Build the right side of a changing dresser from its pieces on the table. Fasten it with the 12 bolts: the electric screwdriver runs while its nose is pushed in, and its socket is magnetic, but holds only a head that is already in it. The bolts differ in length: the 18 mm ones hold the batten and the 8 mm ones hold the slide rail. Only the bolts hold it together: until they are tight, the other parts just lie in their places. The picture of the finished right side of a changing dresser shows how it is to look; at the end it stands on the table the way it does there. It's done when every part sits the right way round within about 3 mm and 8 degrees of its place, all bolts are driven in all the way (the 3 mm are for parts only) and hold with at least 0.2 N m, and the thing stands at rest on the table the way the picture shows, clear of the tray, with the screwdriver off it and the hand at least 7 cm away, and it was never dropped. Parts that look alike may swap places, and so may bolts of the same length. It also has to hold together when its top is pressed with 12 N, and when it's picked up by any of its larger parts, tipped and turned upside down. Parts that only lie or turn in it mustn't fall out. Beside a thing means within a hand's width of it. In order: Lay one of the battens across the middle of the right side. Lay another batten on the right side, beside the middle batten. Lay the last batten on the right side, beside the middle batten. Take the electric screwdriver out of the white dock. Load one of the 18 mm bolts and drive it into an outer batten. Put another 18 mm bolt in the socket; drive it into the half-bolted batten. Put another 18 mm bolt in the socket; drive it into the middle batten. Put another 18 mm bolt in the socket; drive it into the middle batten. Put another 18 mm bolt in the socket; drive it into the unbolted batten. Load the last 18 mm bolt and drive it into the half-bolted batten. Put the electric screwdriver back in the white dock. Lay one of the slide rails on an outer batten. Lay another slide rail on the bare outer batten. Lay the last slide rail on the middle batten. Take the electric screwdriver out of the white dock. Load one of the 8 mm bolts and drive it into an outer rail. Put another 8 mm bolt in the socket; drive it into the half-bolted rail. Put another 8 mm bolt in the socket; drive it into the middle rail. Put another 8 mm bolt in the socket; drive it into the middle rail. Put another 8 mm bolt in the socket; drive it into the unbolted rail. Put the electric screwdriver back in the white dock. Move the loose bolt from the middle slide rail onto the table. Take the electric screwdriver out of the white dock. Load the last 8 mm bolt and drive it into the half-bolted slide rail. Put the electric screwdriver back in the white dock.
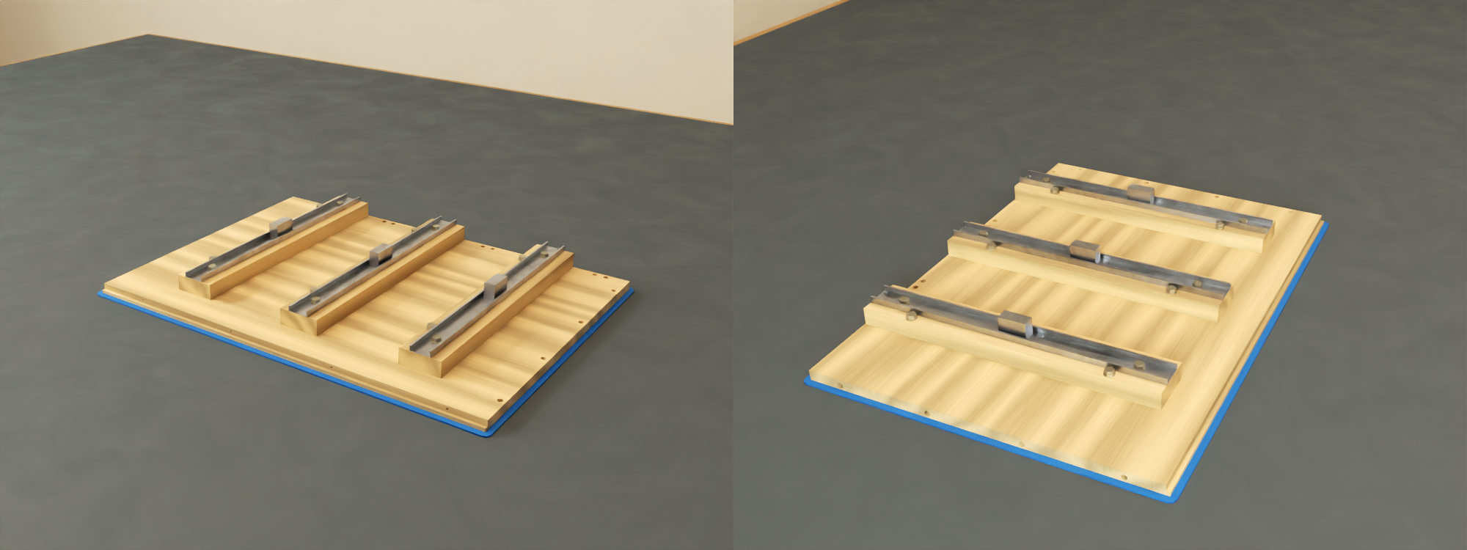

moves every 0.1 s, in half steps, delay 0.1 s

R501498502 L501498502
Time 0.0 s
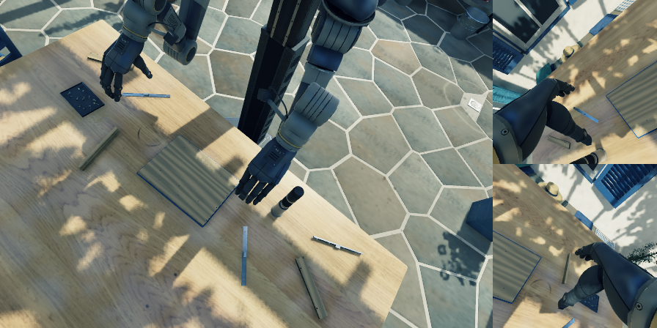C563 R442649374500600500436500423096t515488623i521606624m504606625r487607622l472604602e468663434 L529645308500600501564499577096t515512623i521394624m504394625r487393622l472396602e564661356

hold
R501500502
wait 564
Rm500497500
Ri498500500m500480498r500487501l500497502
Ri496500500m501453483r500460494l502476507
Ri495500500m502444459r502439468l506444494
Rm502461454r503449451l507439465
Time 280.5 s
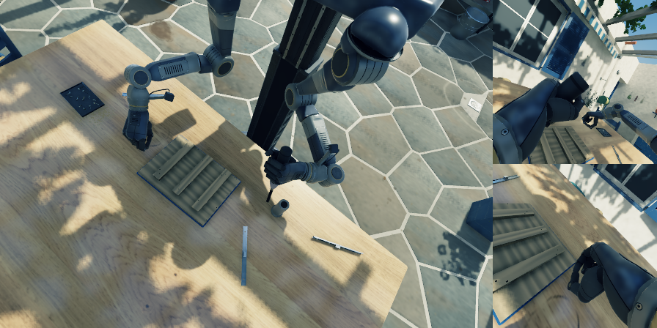C563 R443708360512599491478494403000t518538602i520550603m506544571r490540563l479539557e502672434 L538665337419515557557548567000t537435602i520465571m505466571r491470568l479471566e576665397

R414504550501548496500t499496503r500500502l500500502 L461554569463538497500
R414504550501550496500t499496503l500499502 L461554569463536497500
R416502550500552494500m500500502r500500502l500500501 L461556569462536495500m500492485r499489485
R417502551500552494500l500500501 L461556569462536495500i501491486
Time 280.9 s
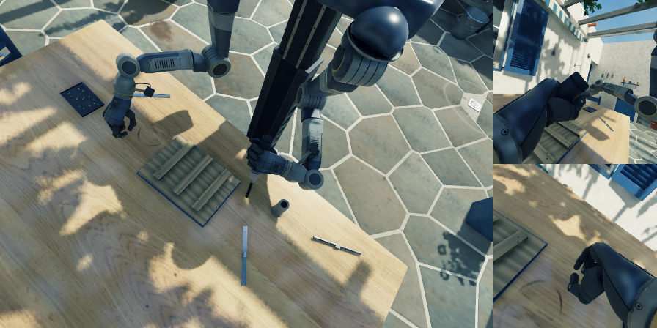C563 R426708370513598487447496415001t517535605i518558607m506544573r490540565l479539558e499672432 L531677351436531570570560538000t536434601i520465571m505466571r492471566l479471566e585665397

R422502549501548496500 L461554569461536497500
R431502544501542497500 L464554570461536497500
R451502530501530497500 L462554571460536495500t498492495
R471500519499516498500 L460554572460538495500
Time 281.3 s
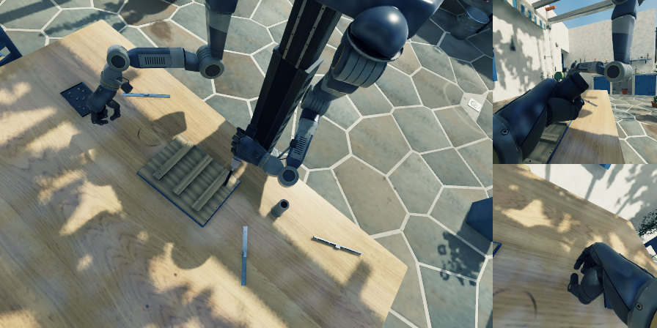C563 R407709381512598482418499443001t517535606i518559608m506543574r490540566l479539559e494671430 L521692369460556573577563494000t536434601i519465571m505466571r491471566l479471566e591666395

R487498511500508500500 L463550573459540498500r499488486
L463548573457540499500
L465542568461536497500t498492495
L469532562465530498500
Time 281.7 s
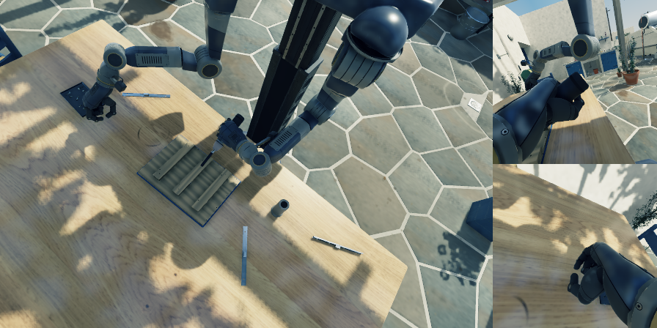C563 R404709383511598481415500447001t517535606i518559608m506543574r490540566l479539559e493671429 L514704383481575564571555456000t536434601i519465571m505466571r491471566l479471566e594668388

L476520545475520501500i502491486
L483510530485510501500t497492496
L492502513m501492486
L499498503496500501500r499488487
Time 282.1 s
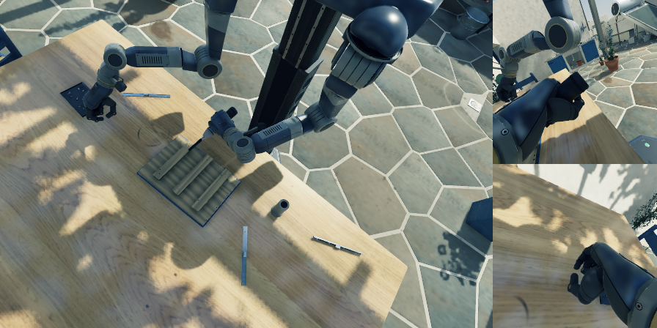C563 R404709383511598482415500447001t517535606i518559608m506543574r490540566l479539559e493671429 L509710394493586551562544435000t536435602i520465571m505466571r491471566l479471566e594670381

hold
hold
hold
B500497500
Lm500492486 B500488500
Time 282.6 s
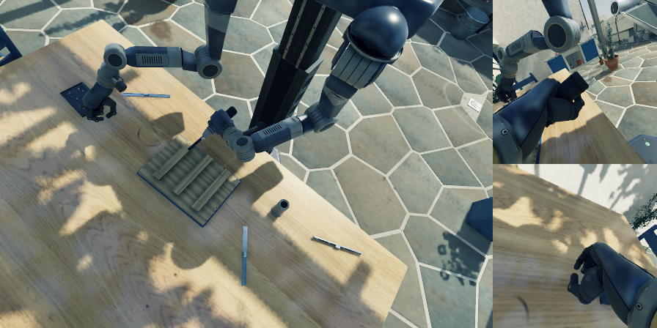C563 R404709383511598482415500447001t517535606i518559608m506543574r490540566l479539559e493671429 L509710394492586551562544435000t536435602i520465571m506466571r491471567l479471566e595670380

Lr498488487 B500475500
Lt498492494 B500463501
B500453501
R494502506 B500447500
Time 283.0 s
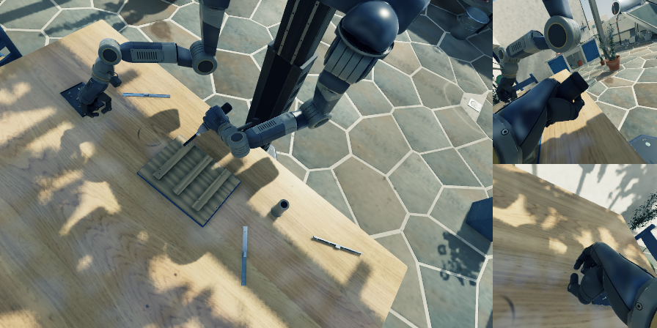C563 R397709388511598482415500447001t517535606i518559608m506543574r490540566l479539559e485671436 L502710399492586551562545435000t536435602i520465571m506466571r491471567l479471566e587670387

B500444500
B500445501
B499448501
Lm499492486r499488487l499488478 B499454500
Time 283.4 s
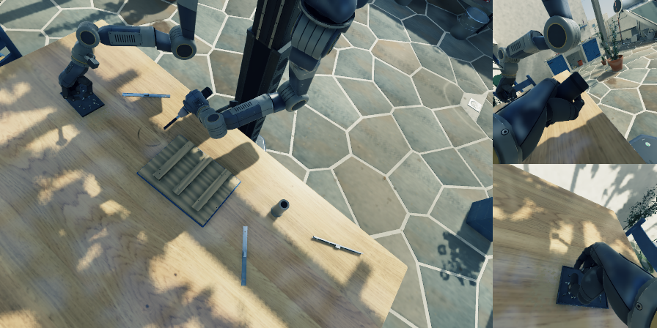C563 R377710404511598482415500447001t517535606i518559608m506543574r490540566l479539559e466671451 L482710416492586550562544435000t536434601i520465571m506466571r491471567l479471566e568670402

B500464500
Lt498493496 B500476500
B500488500
L507496495499500503500
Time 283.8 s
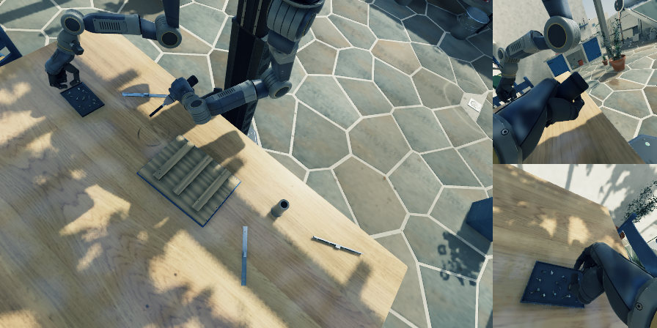C563 R364710415512598481415500447001t517535606i518559608m506543574r490540566l479539559e454671462 L469710427492586550562544435000t536434601i520465571m505466571r491471567l478472566e556670413

hold
Ll500488478
Lm500491486
R498500505500500500500 Li501491485
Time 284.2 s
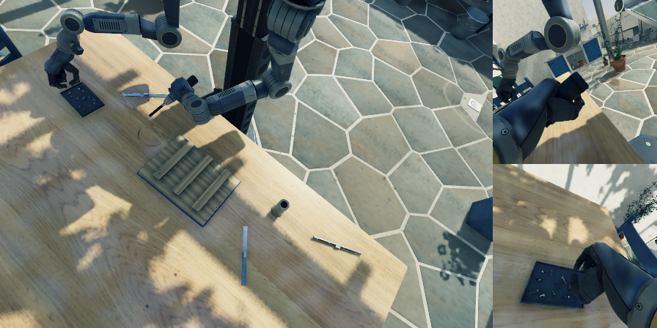C563 R365709415511598482415500447001t517535606i518559608m506543574r490540566l479539559e453671462 L470710426491586551562544435000t536435602i520465571m505466571r491471567l479472566e555670414

R501500502
hold
hold
hold
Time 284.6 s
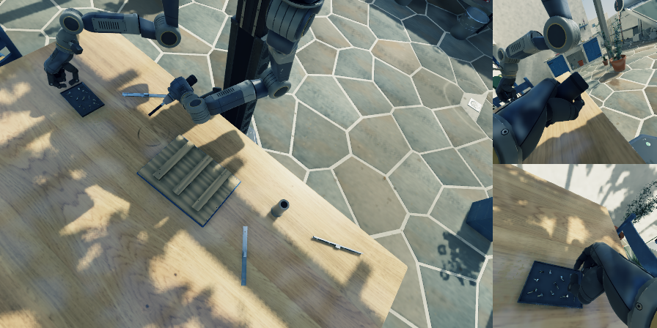C563 R364710415511598482415500447001t517535606i518559608m506543574r490540566l479539559e453671462 L469710427492586550562544435000t536435602i519465571m505466571r491471567l479471566e555670414

Lm501492486
R503500501 Lt497492496
R506504498
R509508497 Li502491485
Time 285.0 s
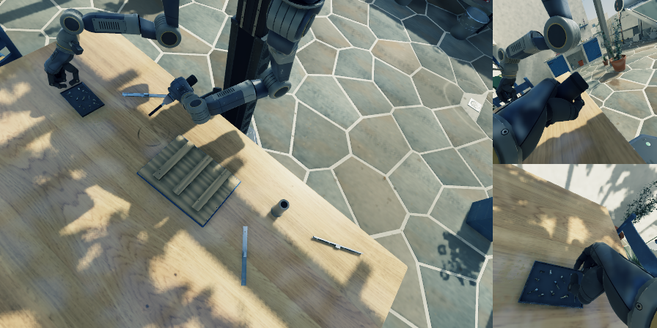C563 R365710415511598482415500447001t517535606i518559608m506543574r490540566l479539559e453671462 L469710427492586550562544435000t536435602i519465571m506466571r491471567l479471566e555670414

R509508497
R507506495
hold
Lt498492494
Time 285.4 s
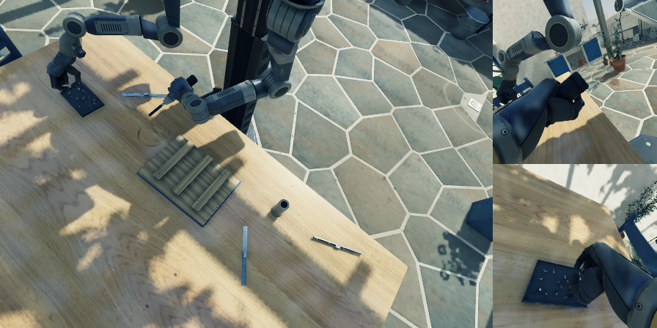C563 R366712414511598482415500447001t517535606i518559608m506543574r490540566l479539559e454671463 L469710427492586550562544435000t536435603i520465571m506466571r491471567l479471566e555670414

R503500501 Lm500492486
hold
R503498501
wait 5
Lm499492486
hold
hold
hold
hold
Lr499488488
hold
Lm500492486
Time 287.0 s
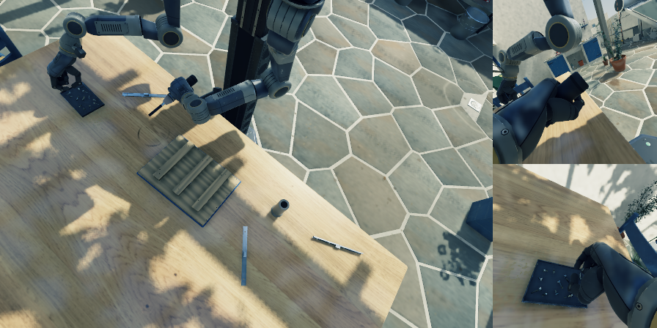C563 R366712414511598482415500447001t517535606i518559608m506543574r490540566l479539559e454671463 L469710427492586550562544435000t536435602i520465571m505466571r491471567l479471566e555670414

hold
Lr499489486
hold
hold
hold
Lr499489485
Lm501491486
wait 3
Lr499490485
hold
Lm500492486r499490484
hold
hold
Lt497493496
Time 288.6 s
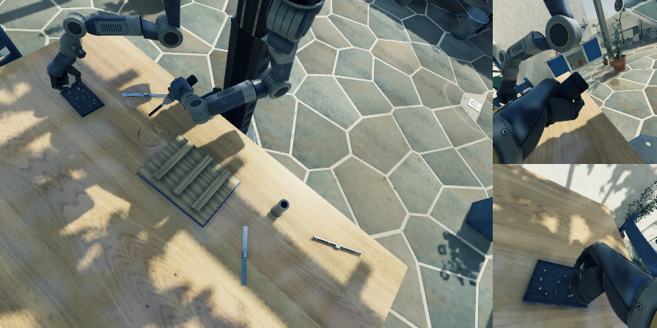C563 R366712414511598482415500447001t517535606i518559608m506543574r490540566l479539559e454671463 L469710427492586550562544435000t536435602i520465571m506466571r491471567l479471566e555670414

hold
hold
hold
hold
Lt498493496m499492486
Li502492485r499488486
hold
hold
hold
hold
Lr499488487
hold
Lm500492486
Lt498493495
hold
hold
hold
hold
hold
Lm501492486
hold
hold
hold
hold
hold
Lt497493496r498488487
Lm500492486
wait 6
Lm499492486
hold
Lr499488487
hold
Li501491485
hold
hold
Lm500492486
hold
hold
hold
hold
hold
Lm501492486
hold
hold
hold
Lt498493496i502492485r499488488
hold
hold
hold
Lr499489486
Lm500491486
hold
hold
Lr499489485
R502506499
R502520499500496500500 Lm499492486
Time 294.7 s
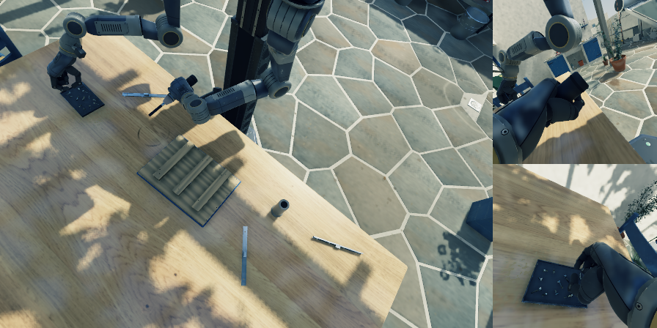C563 R366712414511598482415500447001t517535606i518559608m506543574r490540566l479539559e454671463 L469710427492586550562544435000t536435602i520465571m506466571r491470568l479472566e555670414

R502534499500494500500
R500546500500494500500
R500546500501494502500 Lr499490485
R502534499
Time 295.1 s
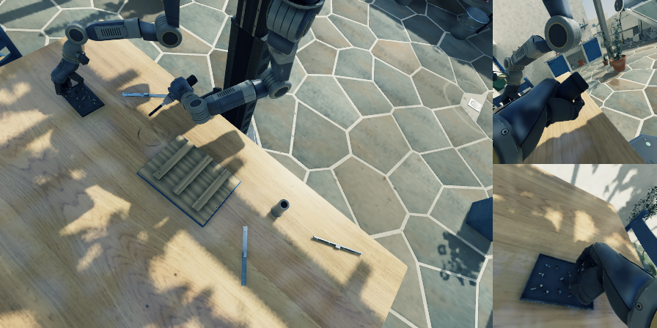C563 R366721414512598483418500443001t517535606i518559608m506543574r490540566l479539559e454671462 L469710427492586550562544435000t536435602i520465571m505466571r491470568l479472566e555670414

R503524501 Lr499490484
R503516501
R503512501
R502508499 Lm500491486
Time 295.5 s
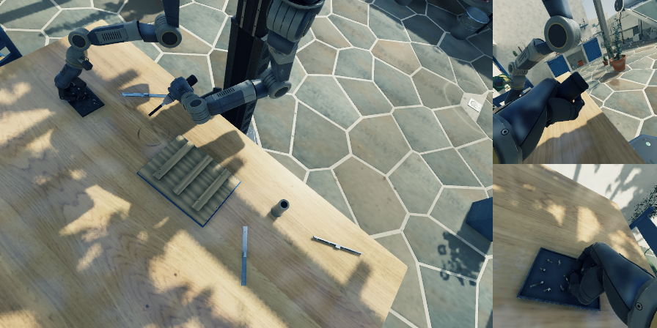C563 R366726414512598483418500442001t517535606i518559608m506543574r490540566l479539559e454671462 L469710427492586550562544435000t536435602i520465571m505466571r491471566l479471566e555670414

R502504499 Lt498493495
R503504501
Rt501500501
Ri500501501
R503504501499500498500 Lr499488486
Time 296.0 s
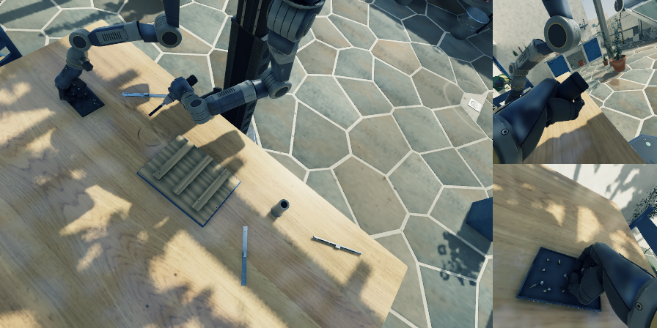C563 R366727414511598483418499442001t517535605i518558607m506543574r490540566l479539559e453671462 L469710427492586550562544435000t536435601i520465571m505466571r491471566l479471566e555670414

Rt500499502
Lm501492486
Rt500503501i500497501
Rt499504501i500496501 Lr498488487
Ri500495500
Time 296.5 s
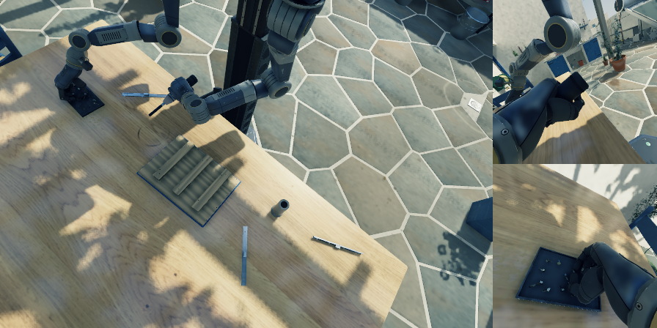C563 R366727414512598482418499443000t518535606i519558608m506543574r490540566l479539559e453671462 L469710427492586550562544435000t536435601i520465571m506466571r491471566l479472566e555670414

Ri501495500 Lt498493496
Rt500502500
Rt500502500i500497500
Rt500500499i500499499 Lm500492486
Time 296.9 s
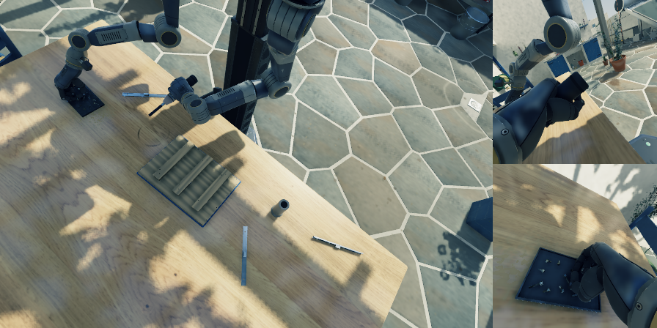C563 R365727414512598482418499443000t518539606i519553608m506543574r490540566l479539559e453671462 L469710427492586550562544435000t536435602i520465571m506466571r491471567l479471566e555670414

Rt500501498i500497498m500500497r500500497l500500498 Lr499488487
hold
Rt501503499m500500497r500500497l500500497
R507500502m500500497r500500497
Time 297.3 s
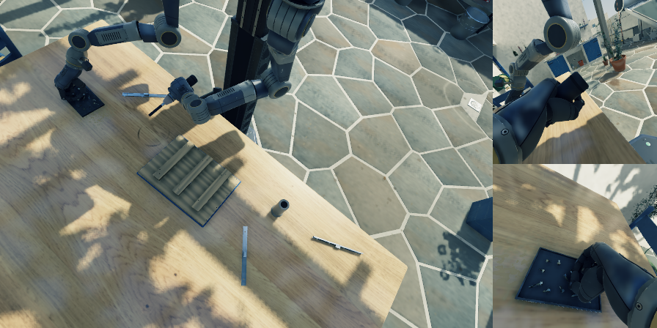C563 R365727414512598482418499443000t517539605i519552607m506543572r490540564l479539558e453671462 L469710426492586550562544435000t536435602i520465571m506466571r491471567l479471566e555670414

R507496502m500500497l500500498
R504492501m500500497r500501498l500501498
R502484499i500496498 Lm499492486
R500480500t500504498i501496498r500501499
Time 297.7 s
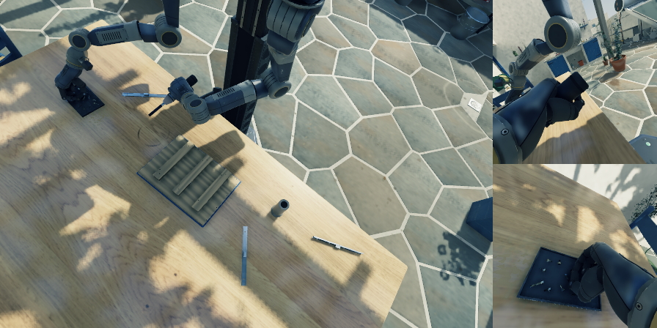C563 R366726414512598482418500442000t518540606i519552608m506544569r490540561l479540555e453671462 L469710427492586550562544435000t536435602i520465571m506466571r491471567l479471566e555670414

R503482501i501495498m500501498r500501498l500501499
R503488501t500505497i501494497 Lt497493496
Rt501506497m500501498r500501498l500501498
R500496500t501507497i502493496m500500498r500501498
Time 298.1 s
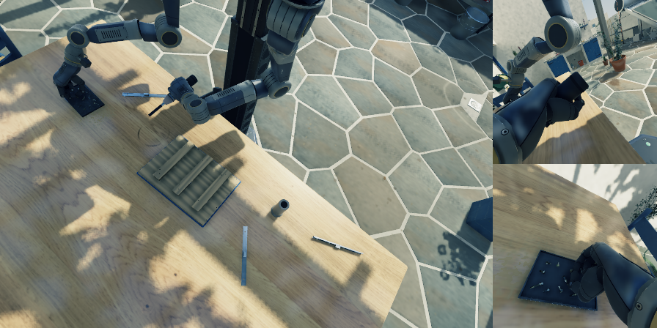C563 R366723414512598483418500442000t518539606i519552608m506544566r490541559l479541554e454671462 L469710427492586550562544435000t536435602i520465571m505466571r491471567l479471566e555670414

Rt501508496m500500498r500501498l500500498
Ri501492495m500500498r500501498 Lm500492486
Rl500500499
Rt502506497i497495497
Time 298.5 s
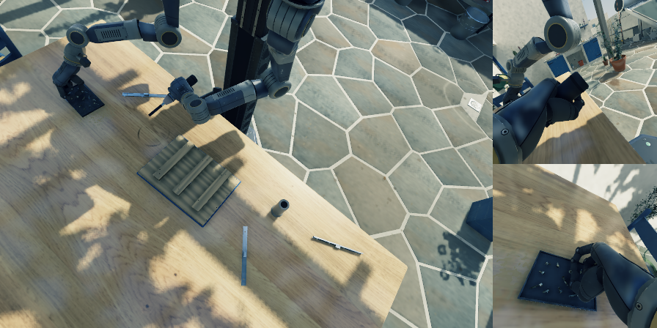C563 R366723414512598483418500442000t517540606i523550608m506545564r490543557l478541552e453671462 L469710427492586550562544435000t536435602i520465571m505466571r491471567l479471566e555670414

Rt503504498i499496498m500500501r500500501l500500501
Rm500499503r500499502l501499502
R506496500i501496497r500499503 L503500501
R514488497500498500500m500500503l500499502 L506512500
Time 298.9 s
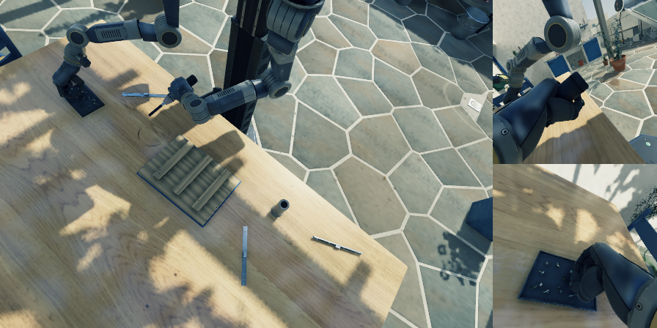C563 R366723414512598482418500442000t518539606i519551608m506544565r490542557l478541552e453671462 L469710427492586550562544435000t536435602i520465571m505466571r491471567l479471566e555670414

R524478491500490500500t501506497l500500501 L508528497m501492486
R543466484499474498500i501495497m500501500 L509546495
R561464476499460496500t501507496i501494496m500500499r500500499l500500499 L508556493
R576468468499446496500m500500498l500501499 L504552492
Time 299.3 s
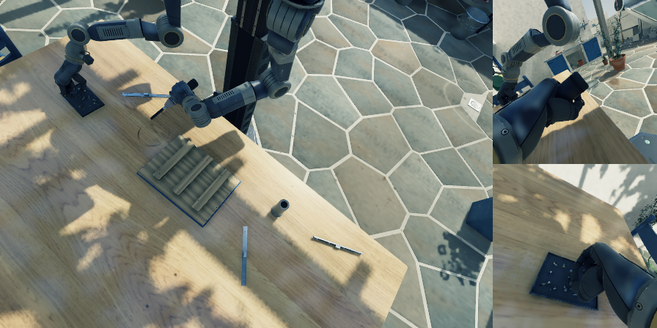C563 R371718412514598484424500435000t518540606i519552608m506544567r490542560l479540554e455671463 L470717426492586550562544435000t536435602i520465571m506466571r491471567l479471566e555670413

R586476462499438496500t501508496i502493496m500500498r500501498 L499544492
R591484458500436494500t501508495i502492495m500500498r500501498l500501499 L498532494t498493496
R593490458500434494500m500501498l500500498 L499522496r499488488
R593494458498436494500t501508495r500500498 L499512496m500492486
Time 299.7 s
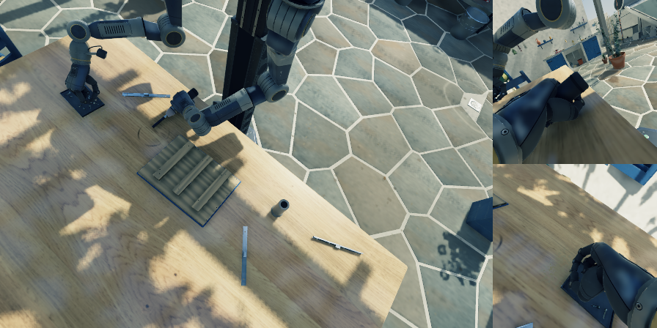C563 R390713404523597492459502409000t518540606i522551608m506544565r490543558l478541553e456671463 L470727425492586551562544435000t536435602i520465571m506466571r491471567l479471566e552671409

R593498458498438494500l500500499 L499506498
R593504456498436494500m500500499 L499502498
R594510455498436494500
R593514458500436494500
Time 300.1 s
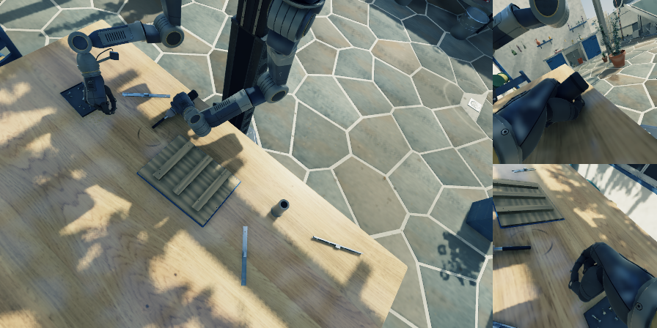C563 R410713395528596503507501400000t517540606i519551608m506545563r490542556l478541551e453671462 L470729424490587549561544434000t537435602i520465571m506466571r491470568l479472566e552671409

R590520461500438494500r499501500 Lr499489486
R583530464498440494500
R572538470499448496500 Lm499491486
R552540479499462496500 Lr498489485
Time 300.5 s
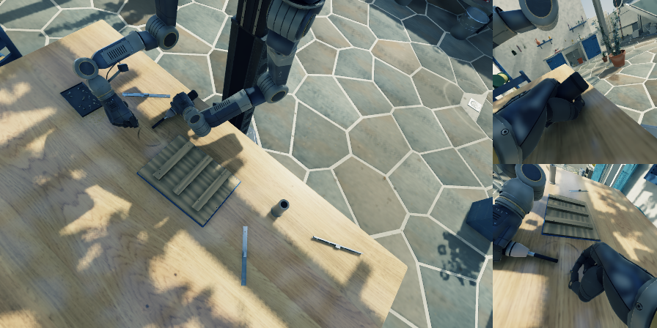C563 R428717387527595515548500412000t517540606i519551608m506545563r490543556l478541551e448669456 L469729424490587549561544434000t537435602i520465571m506466571r491470568l479472566e552671409

R531538487497478499500
R514528493497490499500
R506518500 Lt497493495
R503510501 Lr499489485
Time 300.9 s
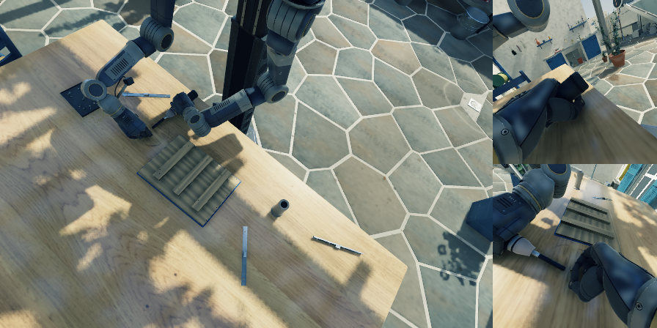C563 R438726383524595521569498428000t518540606i519551608m506545563r489543556l478541551e445668451 L469729424490587549561544434000t537435602i520465571m505466571r491470568l479472566e552671409

R501506502
hold
Lm500492486
Li501491485
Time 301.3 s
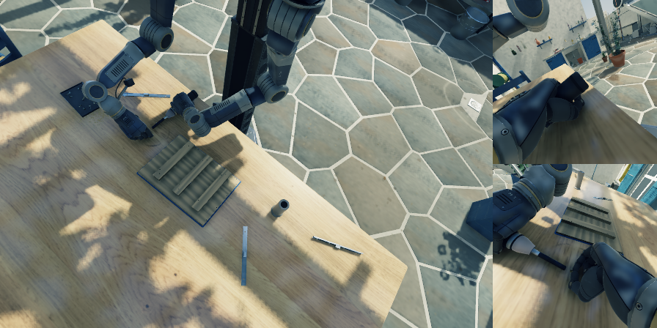C563 R438727383525595521569498428000t518539606i519551608m506545563r489543556l478541551e445668451 L470729424490587549561544434000t536434601i520465571m505466571r491470567l479472566e552671409

Lt497493497r499489484
L500500500503498497500
hold
Ri501493496 Lt497493496
hold
Lm501491486r499489486
Li502491485
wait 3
Lr499488487
hold
L499500498m500492486
L499498496
L496496495
L494496494
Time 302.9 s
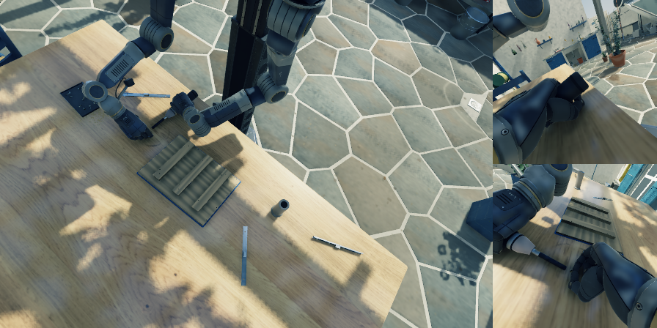C563 R438727383525595521569498428000t518539606i519551608m506545563r489543556l478541551e445668451 L469729424491587549561544434000t536435602i520465571m506466571r491471567l479472566e552671409

R501502502 L494496494
L494496494
L494496496
L496498495
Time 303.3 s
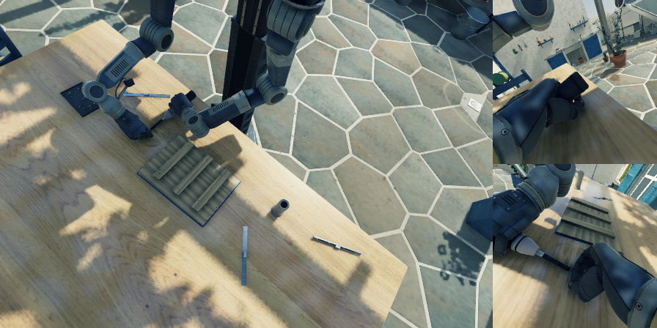C563 R438727383525595521569498428000t518539606i519551608m506545563r489543556l478541551e445668451 L468728422491586549562544435000t536435602i520465571m506466571r491471566l479472566e551671407

L496498495t498494495
R501502502 L494498494m499492486r498488487
L493498492
Rt501508496i501494496 L492496490
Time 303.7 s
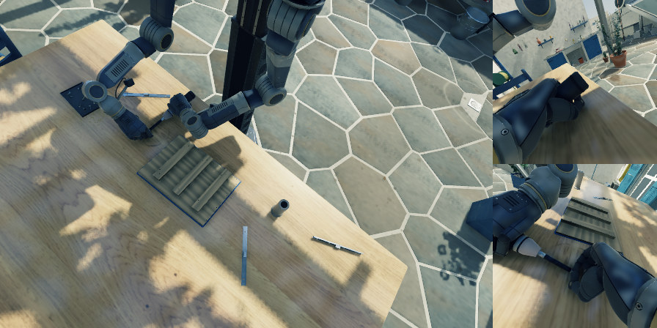C563 R438727383524595521569498428000t518539606i519551608m506545563r489543556l478541551e445668451 L467728422491586550562544435000t536435601i520465571m506466571r491471567l479472566e550671406

L492496490
Rm500500501 Lt498494497
Ri501494497 L495498491
Rt502507496
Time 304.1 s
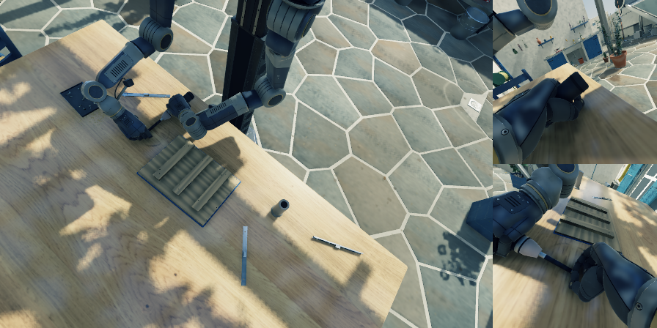C563 R437727382524595521569498428000t517540606i519552608m506545563r489543556l478541551e445668451 L466728421491586550562544435000t536434601i520465571m505466571r491471567l479472566e550671404

Rt502505497i501495497m500500501r500499501l501500501 L495496493
R506502506t502504498i501496498m500499502r500499502l501499502 L497496492m500492486r499488488
Rm500499503r500499503 Li502492485
Rm500499503l500499502 L497494492
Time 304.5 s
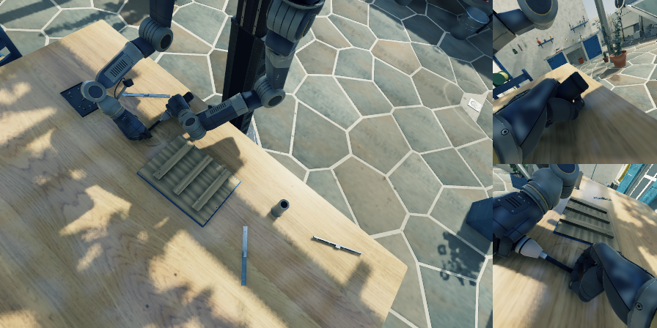C563 R437727382524595520569498428000t517540606i519552608m507545564r490542557l479541552e445668451 L466728421491586550562544435000t536435602i520465571m505466571r491471567l479472566e549671404

Rr500499502 L498494494
R507500508t501506497
R507502508r501500500 L501496496
Ri500495498m500500499r500501499 L501496497
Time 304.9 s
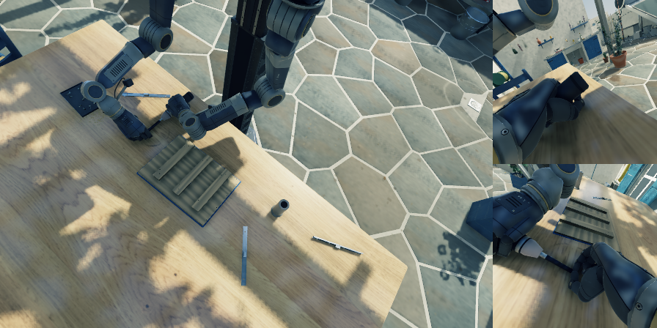C563 R437727382524595520569498428000t518539606i519552608m507544567r490541560l478540554e445668451 L466728420491586550562544435000t536435602i520465571m505466571r491471567l479472566e549671404

R506500506i501494497l500501499 L502496499
R506502506t501507496r500500499 L503498501m500492486
Rt501503498i501497498 L503498501
Rt499500500i499500500m500500501r500500501l500499501
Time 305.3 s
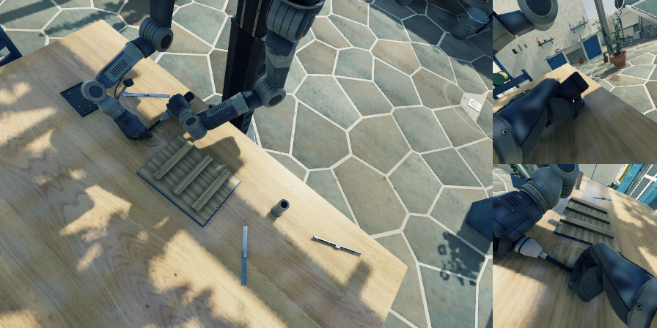C563 R438727383524595521569498428000t518540606i519552608m507544566r490542559l478541553e445668451 L466728421491586550562544435000t536435602i520465571m505466571r491471567l479472566e550671405

Rt500498500i500502500r500500501 L502496499
Rt500497500i499503500 Ll499488479
Rt500495500i499505500
hold
